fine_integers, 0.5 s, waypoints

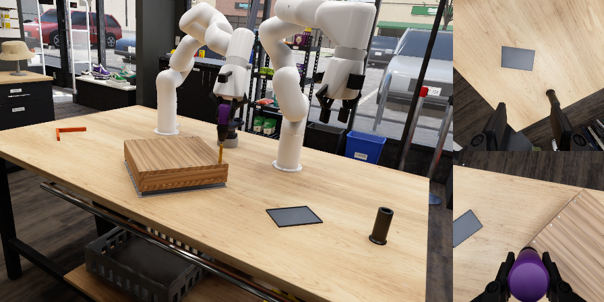R 407 207 270, 44 8 -89, 19 -98 0, 36. L 401 550 330, -1 -4 -100, -83 56 -1, 58. Camera 1324 738 522, -82 -46 -34, -51 85 9
40719,20663,26972,-30015,-2806,-7147,3613,40141,54974,33021,14582,-27532,456,5822

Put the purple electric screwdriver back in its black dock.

42168,19333,29916,-30151,-2290,-7060,88,42086,45982,31508,15163,-24045,4744,5822
